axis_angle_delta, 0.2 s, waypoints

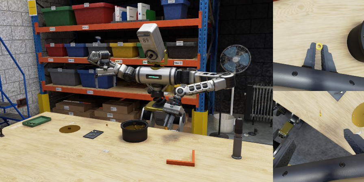R 329 -260 281, -1 0 -100, 76 -65 -1, 110. L 436 206 105, 54 -19 -82, -33 -94 0, 14. Base. Camera 1634 596 602, -88 -42 -23, -43 90 -3

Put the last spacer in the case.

right position: 0.0 0.0 0.2; rotation: 0.07 -1.00 -0.02 0.1
left position: 1.2 -9.7 1.2; rotation: -0.01 -0.01 -1.00 13.7; gripper: 0.0
